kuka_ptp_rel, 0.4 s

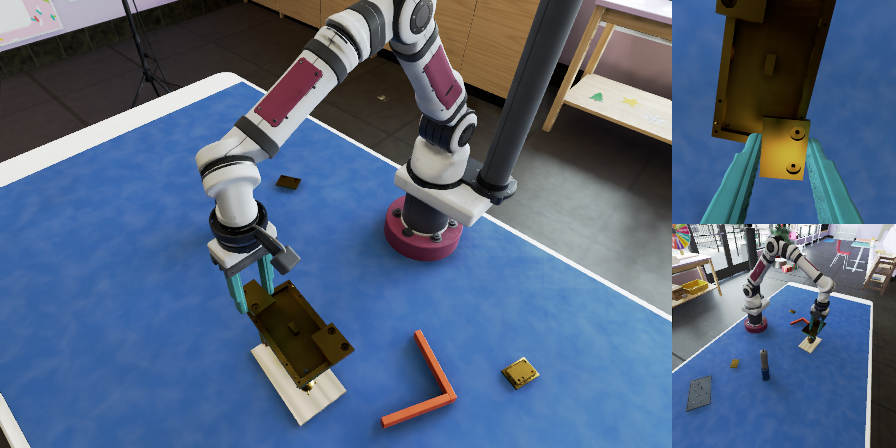R joints 4 31 88 -20 73 69, 438 -32 180, 0 0 -100, 100 -5 0, 37. Camera 628 296 724, -51 -46 -73, -68 73 2

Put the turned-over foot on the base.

PTP_REL {A1 -0.53, A2 0.51, A3 -0.51, A4 -0.19, A5 -0.15, A6 5.04}
GRIP(27.0)
